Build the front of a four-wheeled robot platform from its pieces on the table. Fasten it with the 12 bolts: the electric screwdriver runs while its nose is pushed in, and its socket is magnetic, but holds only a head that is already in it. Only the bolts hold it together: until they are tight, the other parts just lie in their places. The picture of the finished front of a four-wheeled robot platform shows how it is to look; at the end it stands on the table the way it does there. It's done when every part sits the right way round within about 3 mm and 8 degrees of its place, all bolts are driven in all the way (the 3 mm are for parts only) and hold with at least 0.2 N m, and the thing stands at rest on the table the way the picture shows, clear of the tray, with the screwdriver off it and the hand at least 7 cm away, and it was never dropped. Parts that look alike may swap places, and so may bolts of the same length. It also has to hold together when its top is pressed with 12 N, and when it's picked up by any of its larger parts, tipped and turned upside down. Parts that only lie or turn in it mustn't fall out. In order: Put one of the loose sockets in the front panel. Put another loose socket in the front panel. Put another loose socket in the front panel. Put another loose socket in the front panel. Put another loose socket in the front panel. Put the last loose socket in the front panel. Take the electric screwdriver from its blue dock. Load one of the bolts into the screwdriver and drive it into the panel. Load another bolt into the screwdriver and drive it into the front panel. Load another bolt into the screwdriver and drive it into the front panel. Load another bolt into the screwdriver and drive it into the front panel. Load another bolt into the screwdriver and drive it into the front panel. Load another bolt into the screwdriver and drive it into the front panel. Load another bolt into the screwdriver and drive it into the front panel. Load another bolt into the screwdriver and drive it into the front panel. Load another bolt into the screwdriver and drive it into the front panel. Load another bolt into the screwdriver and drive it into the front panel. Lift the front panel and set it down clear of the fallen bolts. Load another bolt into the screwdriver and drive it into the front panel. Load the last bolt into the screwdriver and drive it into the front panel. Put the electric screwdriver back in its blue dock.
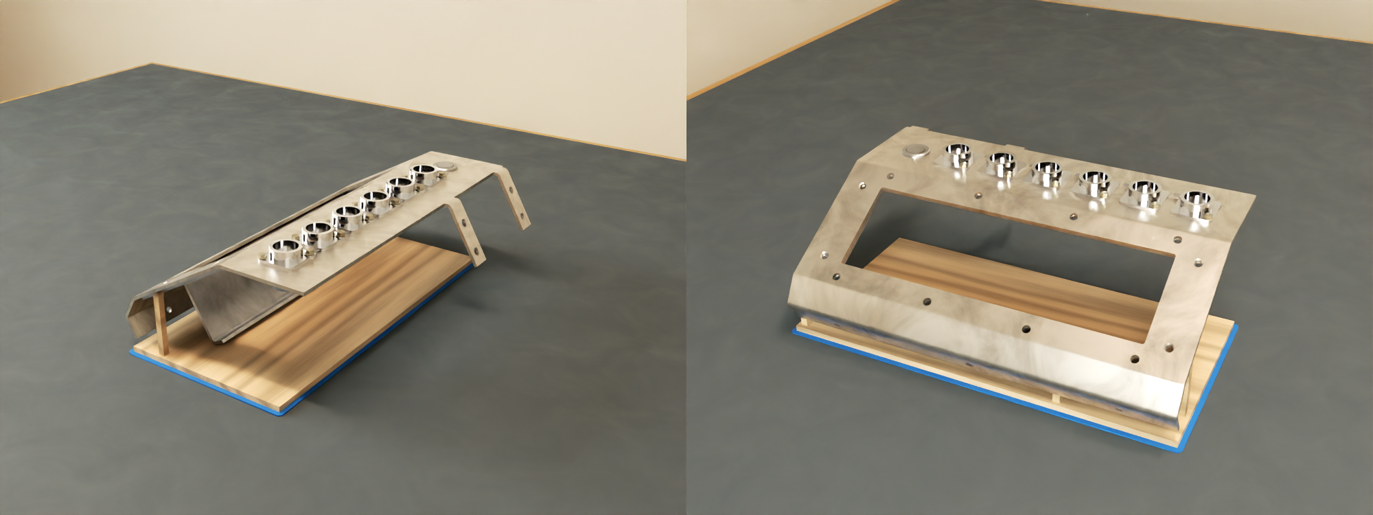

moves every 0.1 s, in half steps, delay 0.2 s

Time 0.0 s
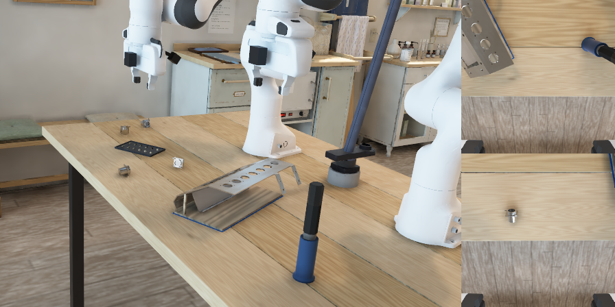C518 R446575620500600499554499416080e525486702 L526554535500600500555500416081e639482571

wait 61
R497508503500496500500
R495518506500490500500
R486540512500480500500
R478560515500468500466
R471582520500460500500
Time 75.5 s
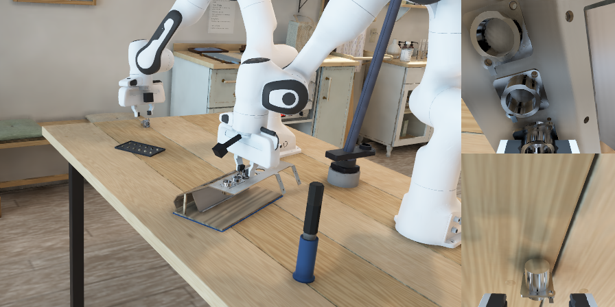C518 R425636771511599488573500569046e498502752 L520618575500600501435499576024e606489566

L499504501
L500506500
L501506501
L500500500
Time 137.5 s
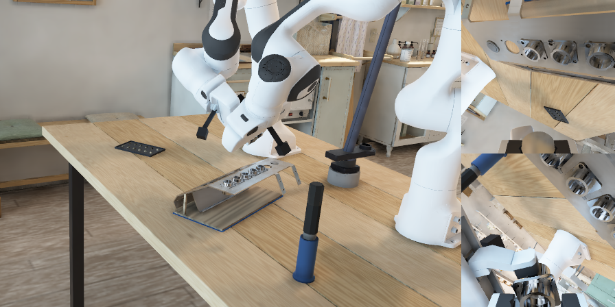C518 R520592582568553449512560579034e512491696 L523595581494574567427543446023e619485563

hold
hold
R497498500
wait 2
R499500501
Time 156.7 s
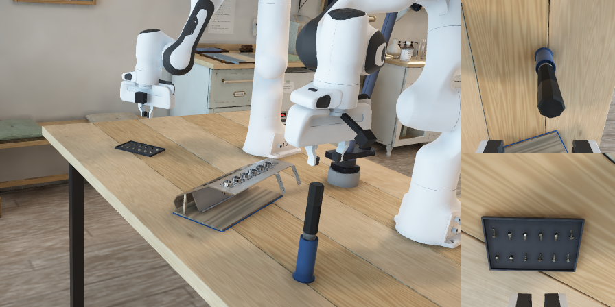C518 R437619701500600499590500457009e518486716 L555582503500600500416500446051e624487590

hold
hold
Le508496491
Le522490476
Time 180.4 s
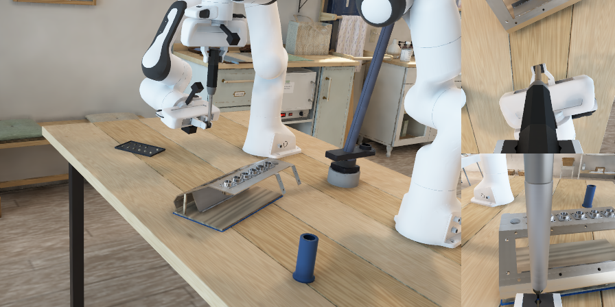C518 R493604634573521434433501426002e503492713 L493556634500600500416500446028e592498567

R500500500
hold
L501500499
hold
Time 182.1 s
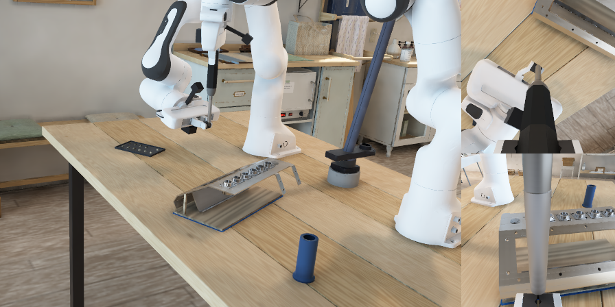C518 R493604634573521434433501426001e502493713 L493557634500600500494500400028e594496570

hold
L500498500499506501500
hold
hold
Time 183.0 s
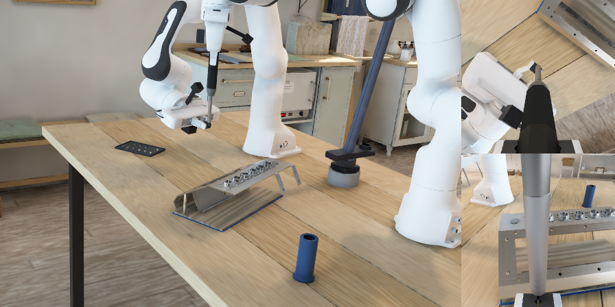C518 R493604634572520434433501426013e502493713 L493557634500600499500499400028e595496571

hold
hold
hold
hold
hold
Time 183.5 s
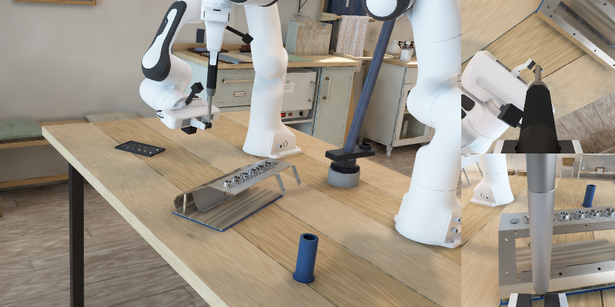C518 R493604634572521434433501426009e502493713 L493557634500600499501499400028e595496571

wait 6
R497500503 L500494500
R488500513 L503484497
R473500527500500503500 L506478484
R452506543499498513500 L514486453
R436514558496494528500 L521502421
R425528570492486553500 L526510404
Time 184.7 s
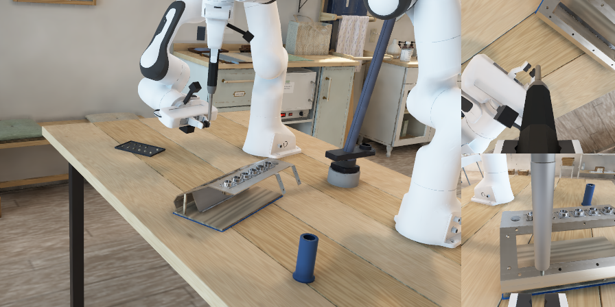C518 R490604637572521434433500426009e502493714 L493555633499600499501499400028e596495571

R422538575489476574500 L528510398
R424540577489468583500 L527508394
R425538578494462584500 L525510393
R423540581498456582500 L528510393
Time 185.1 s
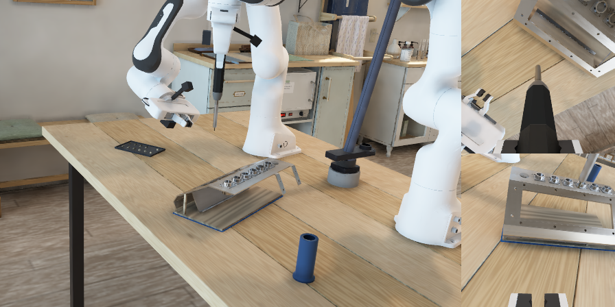C518 R473611653566546441450468420009e505491717 L499557612499600500501500400028e613487570

R421542582500450579500 L530508394
R423542584504444575500 L530510397
R424540582510440572500 L528514398500498500500
R424540582515436566500e493504510 L527512397
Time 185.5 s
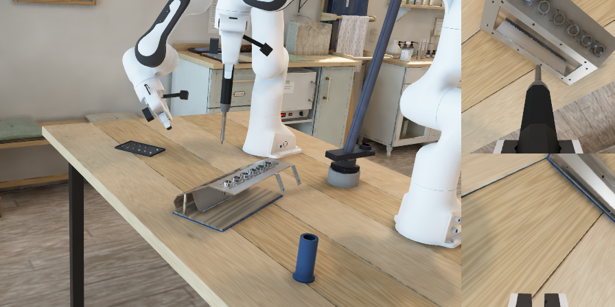C518 R459618668549575455496450413009e508489717 L504559592499600500501500400028e621484573

R427540585519434561500 L526510398
R430538588524430557500 L524516406
R437540580525434550500 L521524424
R453552554521452536500 L511528459
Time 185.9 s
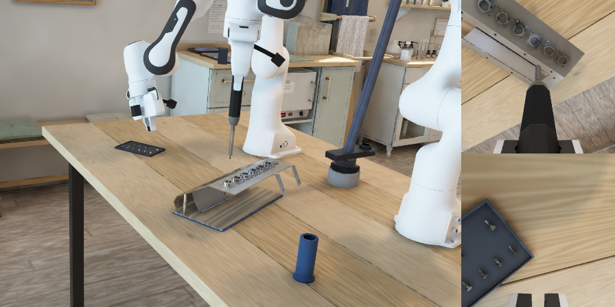C518 R441628689519597483562475426009e505491720 L511562567499600501501501400028e628483575

R472560531514472521500 L502526486
R486554512507488510500
R496538504 L499504501
R501520499
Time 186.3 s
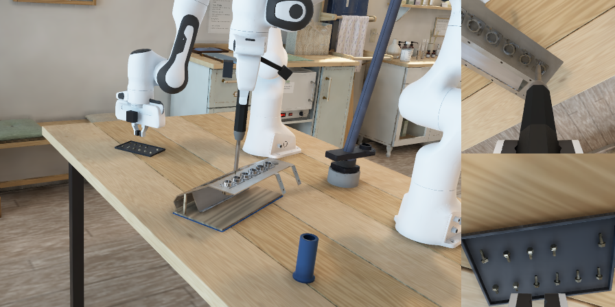C518 R432637699501600498584498446009e497495720 L513568560499600500501500400028e628483574

hold
hold
hold
hold
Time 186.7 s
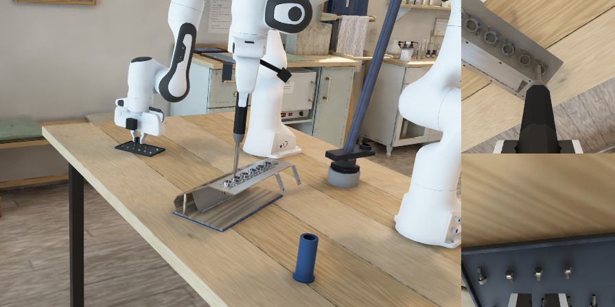C518 R432642699499600499585500447009e493498720 L513568560499600500502500400028e628483574

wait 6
R500502500 L501506499
R499506501 L504516498
R500510500 L504522498
R500508500500502500500 L501520499
R500504500
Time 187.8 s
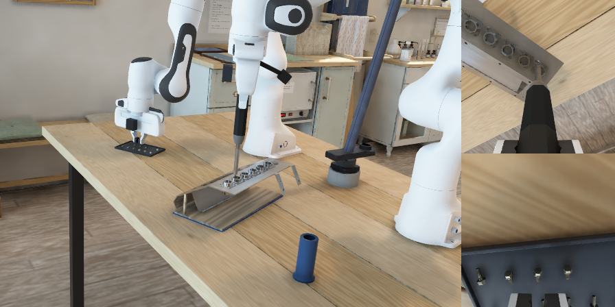C518 R432643699499600499585500447009e492499719 L513571559499600500502500400028e627483573

R500502500 L500502500
L500498500
hold
hold
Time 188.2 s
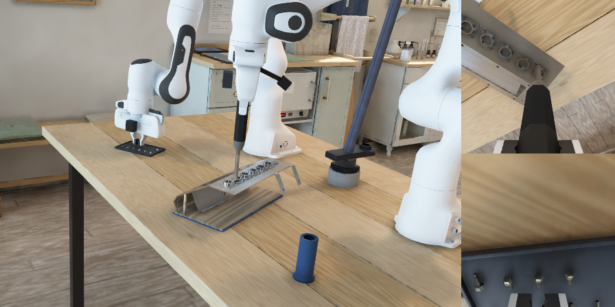C518 R432644699499600499584500446009e492499719 L513573559499600500502500400028e627483573

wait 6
L499498499
R500502500 L499500499
L499504499
R500504500 L500506500
L500504500
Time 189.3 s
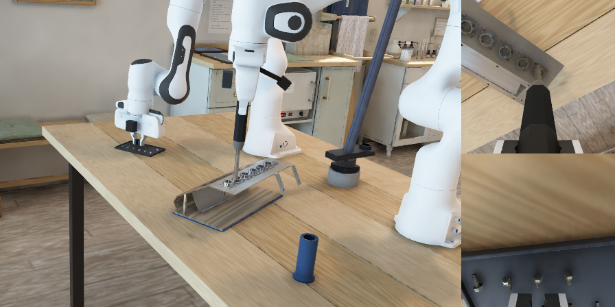C518 R432644699499600499584500446009e491500719 L513573559499600500502500400028e626483573

R500504500501500499500 L500506500
hold
hold
R500502500
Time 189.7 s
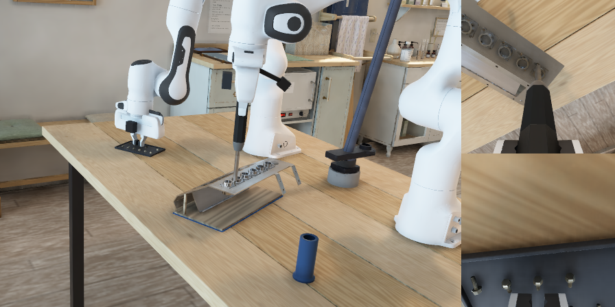C518 R432645699500600500584500446009e491500719 L513574559499600500502500400028e626483572

hold
hold
R500498500
hold
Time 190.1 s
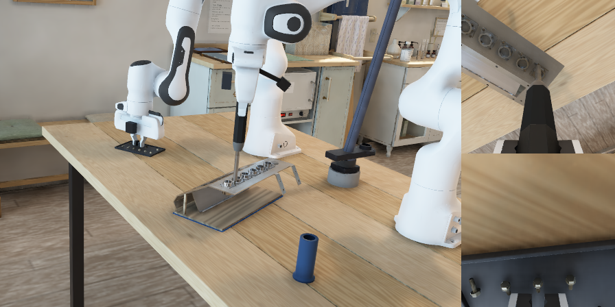C518 R432645699500600500584500446009e491500719 L513574559500600500502500400028e626483572

L500502503
L500498503
L500498503
hold
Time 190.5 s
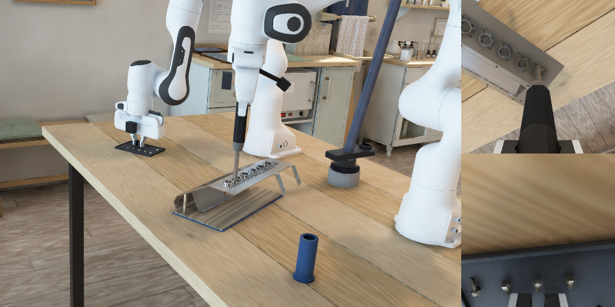C518 R432645699500600500584500446009e491500719 L513574559500600500502500400028e626483573

R500502500
hold
hold
R500500500
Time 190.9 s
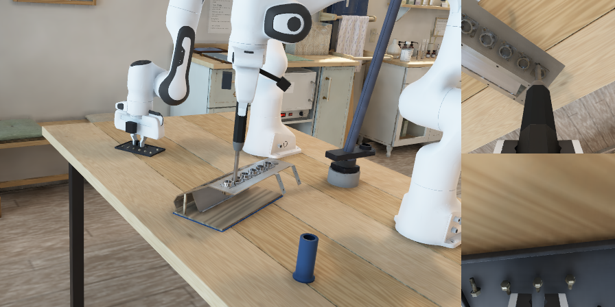C518 R432645699500600500584500446009e491500719 L513574559499600500502500400028e626483573

hold
R500502500
hold
R500502500500500503500
hold
R500500500500500500500
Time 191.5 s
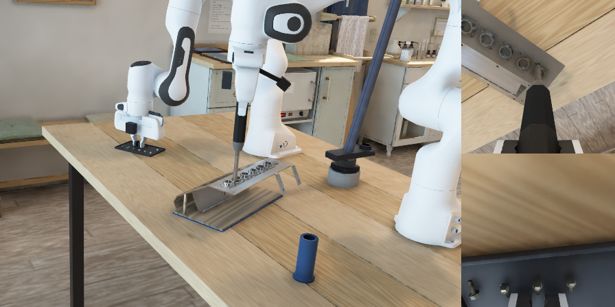C518 R432645699500600500584500446009e490501719 L513574559499600500502500400028e626483573

hold
hold
hold
hold
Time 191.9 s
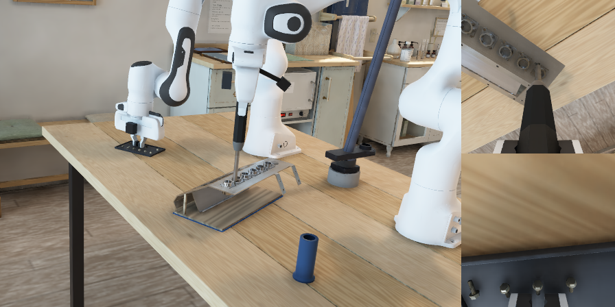C518 R432645699499600500584501446009e490501718 L513574559499600500502500400028e626483573

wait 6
R500502500 L500496500
L501494499
R500502500
L500496500
hold
hold
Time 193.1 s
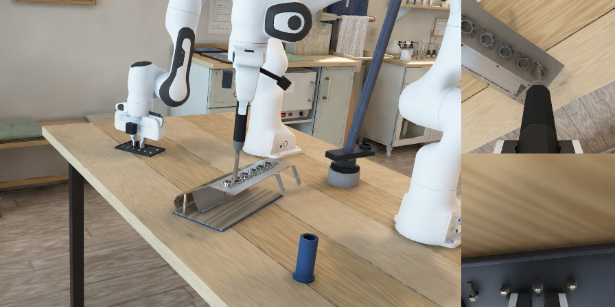C518 R432646699499600500584501446009e490501718 L513573559499600500502500400028e626483573

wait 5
L500500500
L500504500
L501506499
L501506499
hold
L500500500
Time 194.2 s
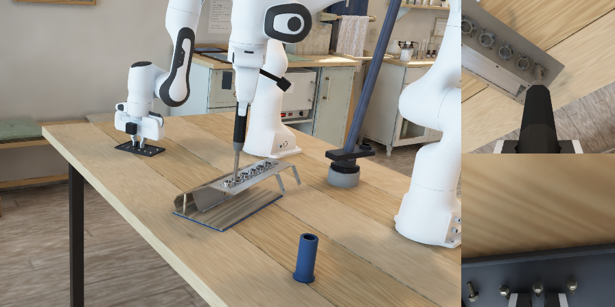C518 R432646699499600500584501446009e490501718 L513574559499600500502500400028e626483573

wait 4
L499500501
L499502501
L499504501
L500504500
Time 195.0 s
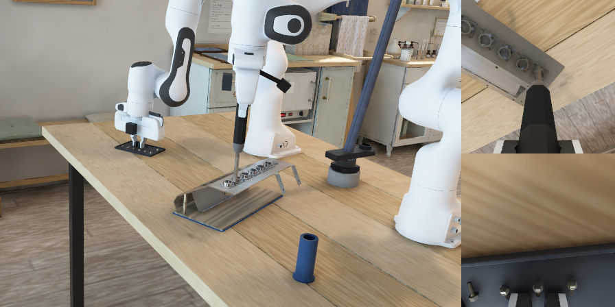C518 R432646699499600500584501446009e490501718 L513575559499600500502500400028e626483572

hold
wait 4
L500506500
L500510500
L501510501
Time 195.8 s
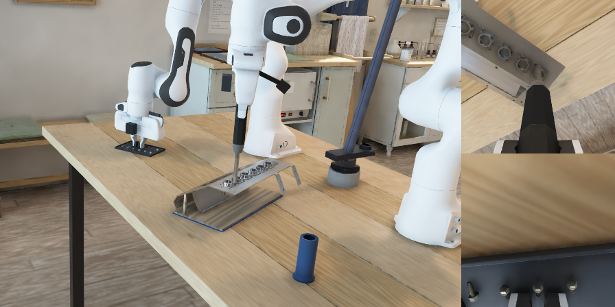C518 R432646699499600500584501446009e490501718 L513575559500600500502500400028e625483572

L501510501
hold
hold
hold
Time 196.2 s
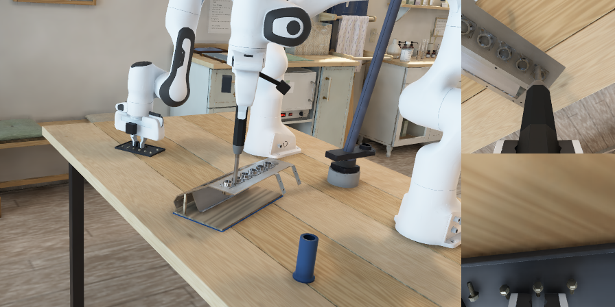C518 R432646699499600500584501446009e490501718 L513576559500600500502500400028e625483572

hold
hold
R500500500500500500491 L500508500
L500510500
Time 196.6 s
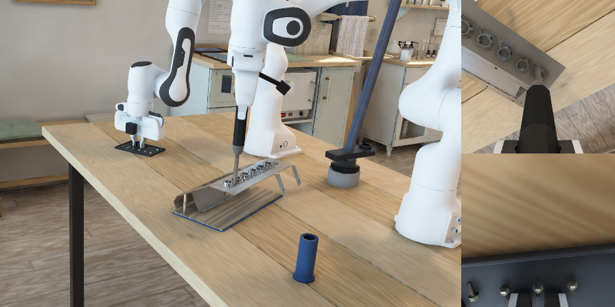C518 R432646699499600500584501446009e490501718 L513576559500600500501500400028e625483572

L500512500
hold
hold
L501510501
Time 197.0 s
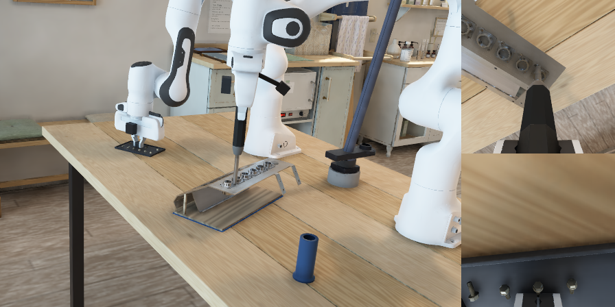C518 R432646699499600500584501446002e490501718 L513576559500600500502500400028e625483572

L501512501
hold
hold
hold
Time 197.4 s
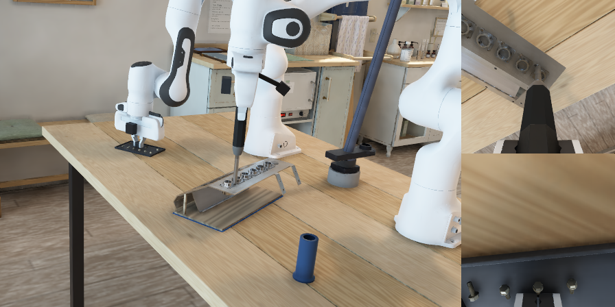C518 R432646699499600500584501446002e490501718 L513576559500600500502500400028e625483572

hold
L500512500
hold
hold
